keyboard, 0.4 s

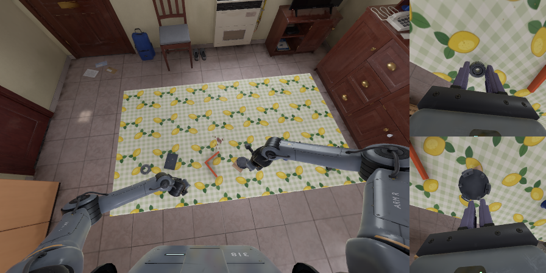R 267 825 138, 0 100 1, 78 -1 62, 13. L -129 932 13, 6 100 2, 78 -6 62, 37. Base. Head 0 69. Camera 980, 0 93 36, 100 0 0

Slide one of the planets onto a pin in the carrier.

R> a47 r20 w29 k4 q5 j12 z40 L> d19 r23 w8 i5 q4 l14 x37
